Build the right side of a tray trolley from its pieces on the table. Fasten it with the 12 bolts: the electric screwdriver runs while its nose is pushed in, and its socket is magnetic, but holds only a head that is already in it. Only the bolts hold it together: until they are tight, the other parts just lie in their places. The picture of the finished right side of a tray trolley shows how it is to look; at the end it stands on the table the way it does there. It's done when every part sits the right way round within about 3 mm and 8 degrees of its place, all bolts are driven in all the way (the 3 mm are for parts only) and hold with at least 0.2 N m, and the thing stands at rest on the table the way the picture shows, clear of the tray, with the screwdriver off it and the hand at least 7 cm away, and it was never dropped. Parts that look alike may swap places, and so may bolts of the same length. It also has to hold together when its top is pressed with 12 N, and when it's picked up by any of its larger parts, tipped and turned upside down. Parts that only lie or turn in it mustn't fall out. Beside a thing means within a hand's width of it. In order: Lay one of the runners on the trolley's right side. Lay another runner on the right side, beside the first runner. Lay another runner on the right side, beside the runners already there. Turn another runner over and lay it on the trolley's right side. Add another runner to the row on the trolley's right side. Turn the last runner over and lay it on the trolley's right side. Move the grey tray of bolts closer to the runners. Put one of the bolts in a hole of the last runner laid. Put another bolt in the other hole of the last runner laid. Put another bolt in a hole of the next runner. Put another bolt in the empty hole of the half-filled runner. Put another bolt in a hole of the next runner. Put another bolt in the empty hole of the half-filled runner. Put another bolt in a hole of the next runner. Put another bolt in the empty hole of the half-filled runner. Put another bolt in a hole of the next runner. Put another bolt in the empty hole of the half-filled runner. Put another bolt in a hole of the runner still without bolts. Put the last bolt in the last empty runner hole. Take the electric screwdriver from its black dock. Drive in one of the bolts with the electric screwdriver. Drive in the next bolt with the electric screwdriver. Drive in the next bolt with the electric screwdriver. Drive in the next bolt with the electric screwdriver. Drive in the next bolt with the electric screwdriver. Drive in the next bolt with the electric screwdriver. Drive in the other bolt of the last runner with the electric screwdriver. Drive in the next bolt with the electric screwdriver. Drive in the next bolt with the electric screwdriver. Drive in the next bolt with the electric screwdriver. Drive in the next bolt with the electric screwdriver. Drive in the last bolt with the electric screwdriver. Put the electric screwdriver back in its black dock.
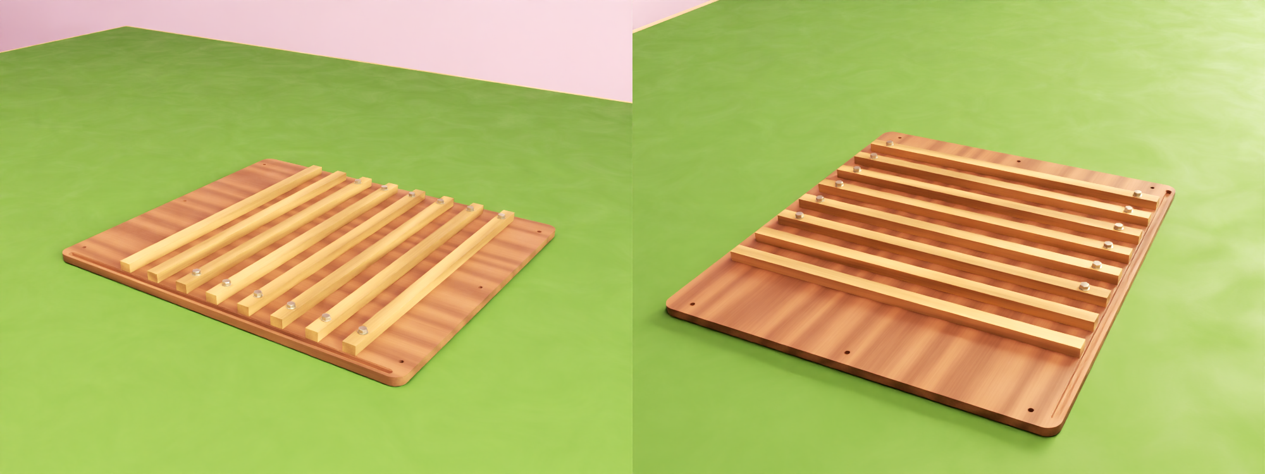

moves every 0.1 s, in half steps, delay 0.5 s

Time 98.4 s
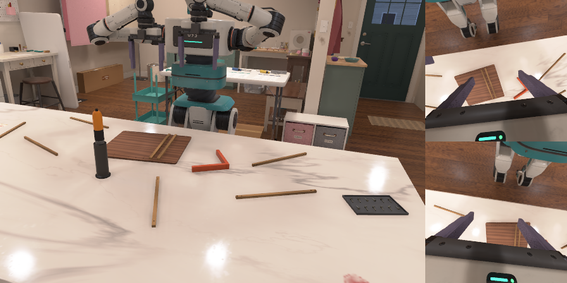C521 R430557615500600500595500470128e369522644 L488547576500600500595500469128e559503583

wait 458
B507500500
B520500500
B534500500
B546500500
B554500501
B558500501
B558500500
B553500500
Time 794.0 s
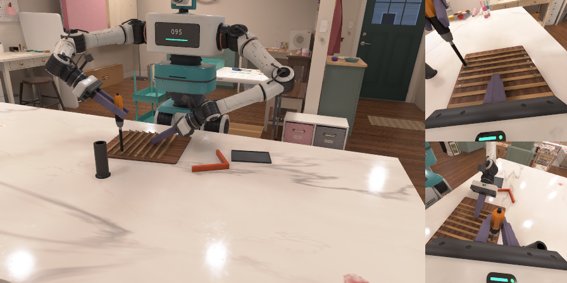C521 R428582521579561502502500400027e360528592 L445615546416553513516500599000e570552553

hold
hold
R500510500
hold
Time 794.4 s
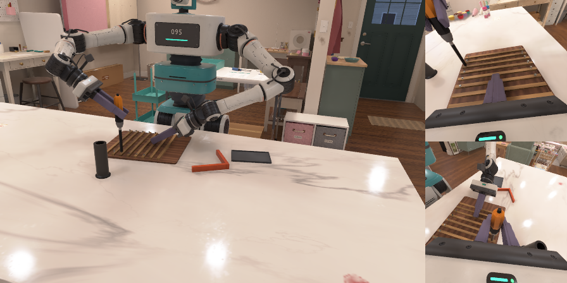C521 R428582521579562502502500400027e360528592 L445615546416553513516500599000e570552553

hold
hold
hold
R497510499
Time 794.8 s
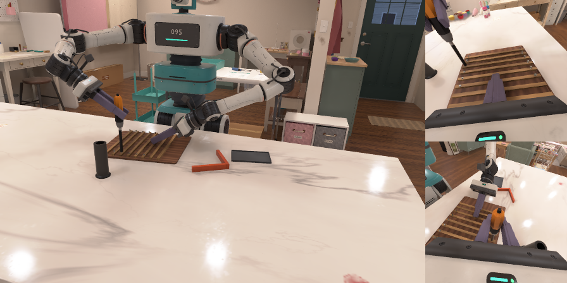C521 R428582521579562502502500400027e360528592 L445615546416553513516500599000e570552553

hold
R500510500
hold
hold
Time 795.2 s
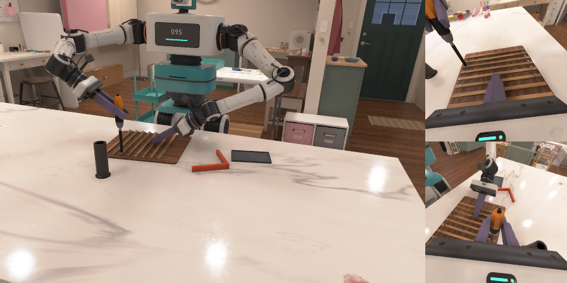C521 R428582521579562502502500400027e360528592 L445615546416553513516500599000e570552553

R500510500
hold
R500510500
hold
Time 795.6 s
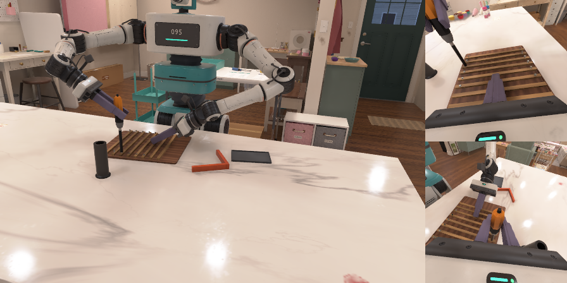C521 R428582521579561502502500400027e360529592 L445615546416553513516500599000e570552553

R500510500
hold
R498510501
hold
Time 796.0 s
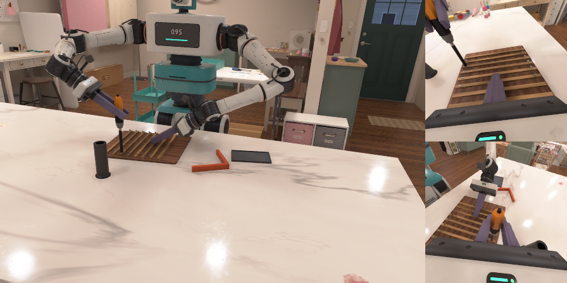C521 R428583521579562502502500400027e360528592 L445615546416553513516500599000e570552553

R500510500
R501510502
hold
R500510500
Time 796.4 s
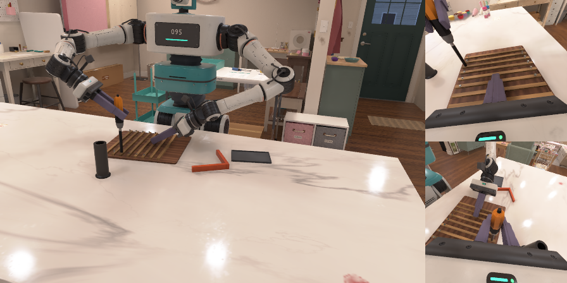C521 R428583521579562502502500400027e360529592 L445615546416553513516500599000e570552553

hold
hold
R500510500
R500512500
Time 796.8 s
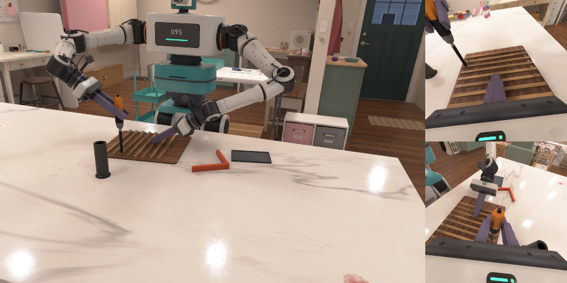C521 R428583521579562502502500400027e360529592 L445615546416553513516500599000e570552553

hold
hold
hold
hold
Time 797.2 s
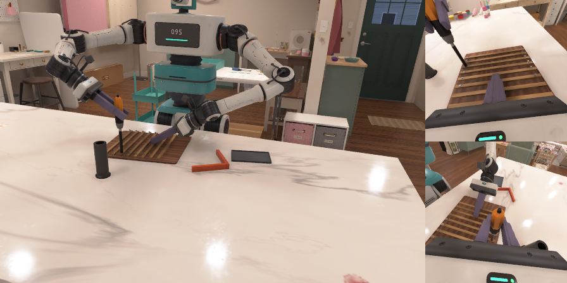C521 R428583521579562502502500400027e360529592 L445615546416553513516500599000e570552553

hold
hold
hold
hold
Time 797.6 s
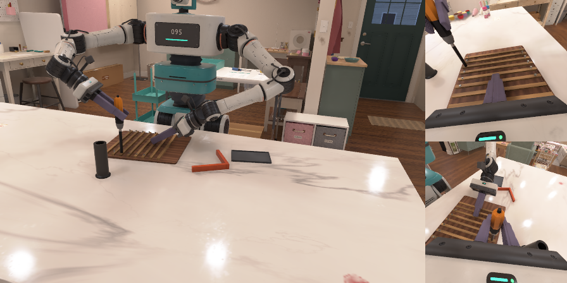C521 R428583521579562502503500400027e360529592 L445615546416553513516500599000e570552553

hold
hold
hold
hold
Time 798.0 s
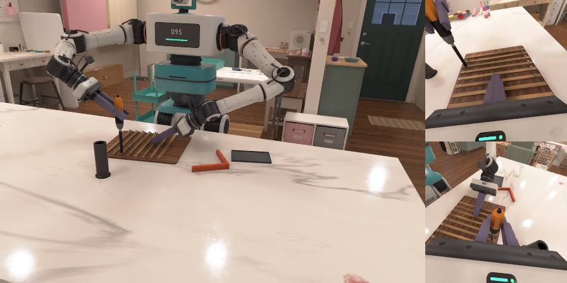C521 R428583521579562502502500400027e360529592 L445615546416553513516500599000e570552553

R500506500
R500498500
R500492500
R500488500
R494480502
R482476502
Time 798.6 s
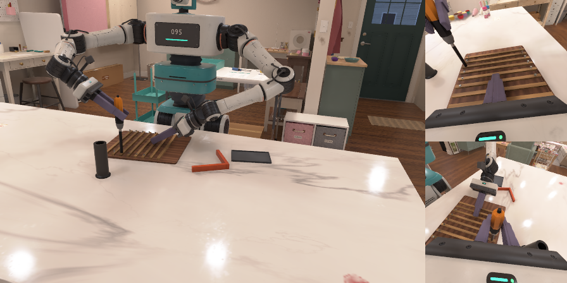C521 R428583521579562502502500400027e360529592 L445615546416553513516500599000e570552553

R470490503
R467500502
R475502502
R490500501
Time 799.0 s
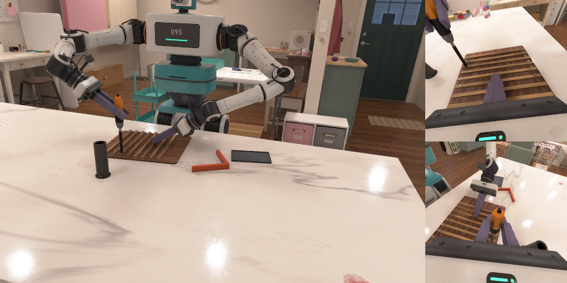C521 R428582521579562502502500400027e360529593 L445615545416553513516500599000e570552553

hold
R500500500
hold
hold
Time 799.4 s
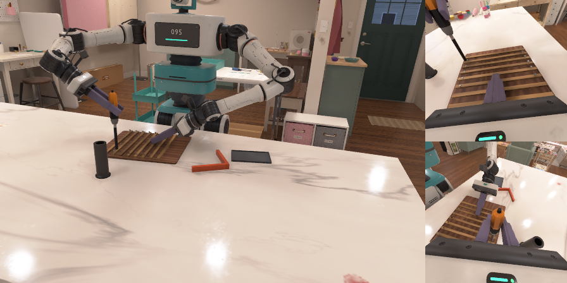C521 R422579522579562502502500400027e358527594 L445615545416553513516500599000e570552553

hold
hold
hold
hold
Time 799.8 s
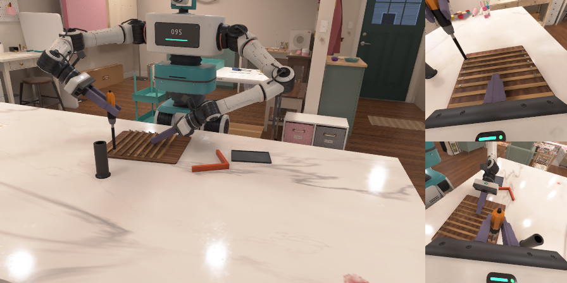C521 R421580522579562502502500400027e358527594 L445615545416553513516500599000e570552553

hold
hold
hold
hold
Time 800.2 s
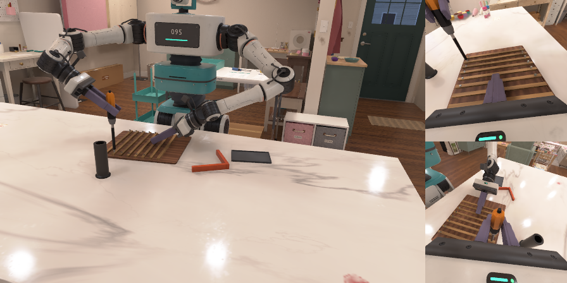C521 R421580522579562502502500400027e358527594 L445615545416553513516500599000e570552553

hold
hold
hold
hold
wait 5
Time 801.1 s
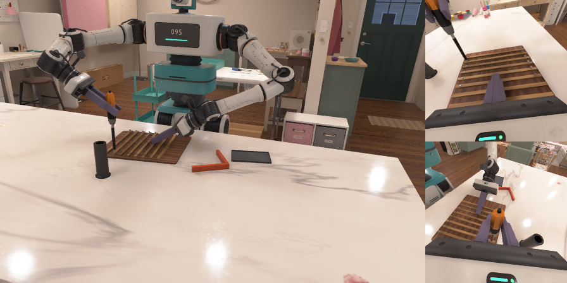C521 R421580522579562502502500400027e358527594 L445615545416553513516500599000e570552553

hold
hold
hold
hold
hold
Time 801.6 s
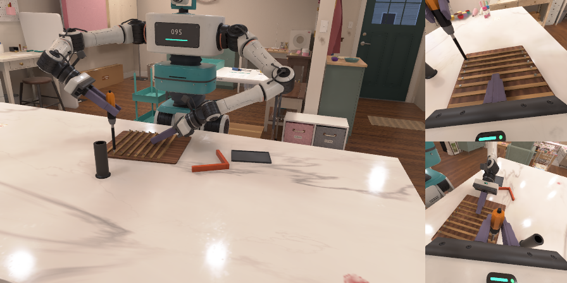C521 R421580522579562502502500400027e358527594 L445615545416553513516500599000e570552553

hold
hold
hold
hold
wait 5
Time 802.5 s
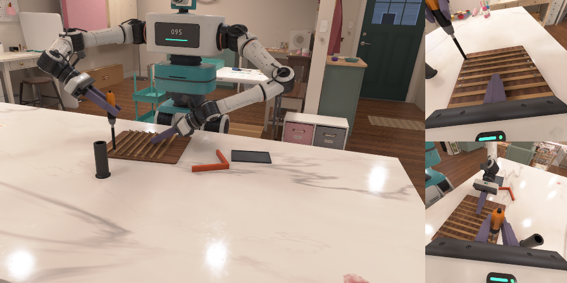C521 R421580522579562502502500400027e358527594 L445615545416553513516500599000e570552553

hold
hold
hold
hold
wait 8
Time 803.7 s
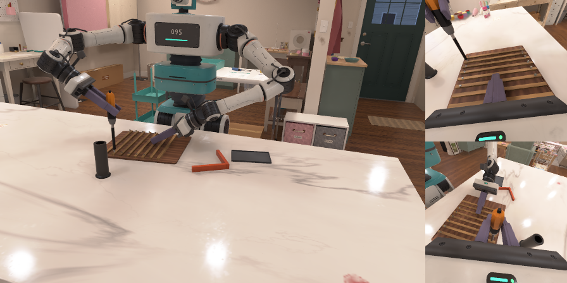C521 R421580522579562502502500400027e358527594 L445615545416553513516500599000e570552553

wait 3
R500500500
R498502501
R498506501
R498506501
R500504500
R500502500
R500506500
R500508500
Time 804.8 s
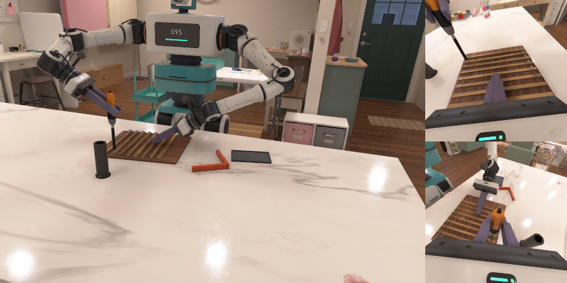C521 R421580522579562502502500400027e358528594 L445615545416553513516500599000e570552553

R500510500
R500512500
R499514503
R499514503
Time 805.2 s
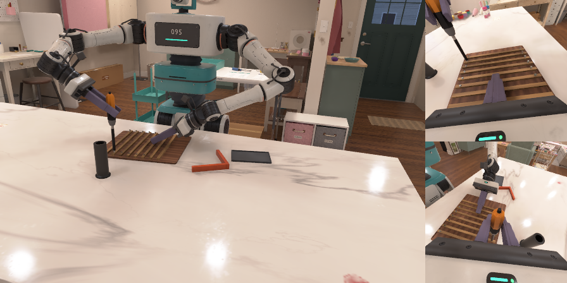C521 R421581522579562502502500400027e358528594 L445615546416553513516500599000e570552553

R498512501
hold
hold
hold
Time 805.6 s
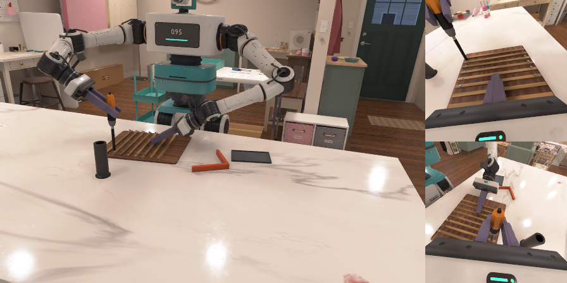C521 R421581522579562502502500400027e358528594 L445615546416553513516500599000e570552553

hold
hold
R500510500
hold
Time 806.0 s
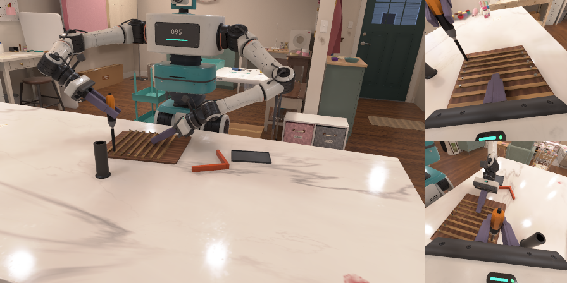C521 R420582522579561502502500400027e358529594 L445615546416553513516500599000e570552553

hold
R500512500
hold
hold
